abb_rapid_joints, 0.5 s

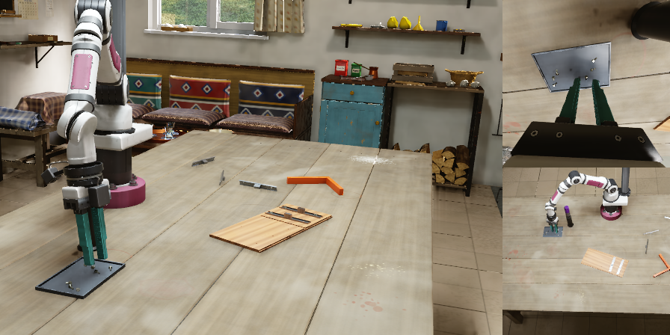R joints 68 48 91 0 44 -75, 202 -426 798, 14 -3 -99, 24 97 1, 23. Camera 752 -1339 1242, -26 93 -25, 96 28 4
MoveAbsJ [68.2,48.0,90.5,0.2,43.7,-74.6], vmax, fine, tool0;
g_MoveTo 22.7;

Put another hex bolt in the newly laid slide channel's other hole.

MoveAbsJ [68.6,48.5,92.1,1.2,41.0,-76.7], vmax, fine, tool0;
